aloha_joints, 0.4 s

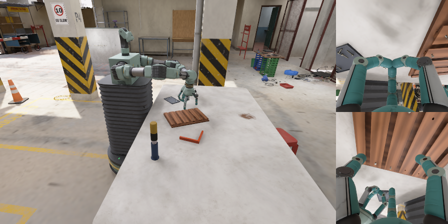R joints 101 29 -113 83 -95 82 14, 561 -146 106, -3 13 -99, -98 -20 1, 115, tips 0 -69 149, 55 32 151, -56 32 150. L joints 81 15 -91 74 -109 100 -9, 507 9 51, -26 -20 -94, 79 -60 -9, 0, tips 0 9 131, 7 -3 131, -7 -4 131. Torso joints 299. Base. Camera 585 -1430 702, -13 88 -47, 99 14 0
[1.414, 0.255, -1.581, 1.284, -1.907, 1.738, -0.166, 0.00, 0.000, 0.009, 0.131, 0.007, -0.003, 0.131, -0.007, -0.004, 0.131, 1.759, 0.498, -1.966, 1.452, -1.661, 1.426, 0.247, 0.81, 0.000, -0.069, 0.149, 0.055, 0.032, 0.151, -0.056, 0.032, 0.150, 0.299, 0.000, 0.000, 0.000]

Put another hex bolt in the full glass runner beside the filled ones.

[1.297, 0.257, -1.385, 1.068, -1.791, 1.815, 0.417, 0.00, 0.000, 0.007, 0.130, 0.004, -0.002, 0.129, -0.005, -0.003, 0.129, 1.738, 0.544, -1.867, 1.531, -1.595, 1.342, 0.627, 0.70, 0.000, -0.060, 0.148, 0.048, 0.028, 0.149, -0.048, 0.028, 0.149, 0.299, 0.000, 0.000, 0.000]
